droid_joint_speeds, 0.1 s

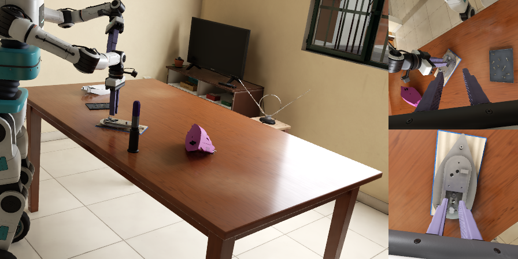R joints 67 8 -85 75 -112 86 90, 471 3 67, 0 0 -100, -40 -92 0, 24. L joints 67 58 -50 89 113 -98 51, 454 240 307, -12 -59 -80, -33 79 -53, 43. Torso joints 408. Base. Camera 335 -2084 726, 24 92 -32, 97 -21 12

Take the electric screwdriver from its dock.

[0.02, -0.01, 0.01, -0.01, 0.01, 0.02, -0.01, 0.82, 0.00, 0.00, 0.00, 0.00, 0.00, 0.00, 0.00, 0.66, 0.000, 0.000, 0.000, 0.00]
